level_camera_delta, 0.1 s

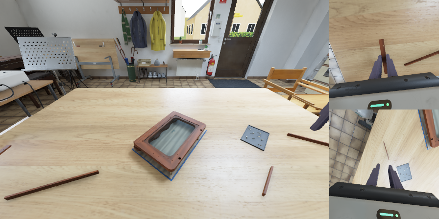R 400 201 210, 0 100 0, -30 0 95, 30. L -587 350 232, -1 100 0, 100 1 4, 15. Base. Camera 438, 0 55 84, 100 0 0

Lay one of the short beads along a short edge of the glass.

R500500500 L549494507500524499496 B500500500
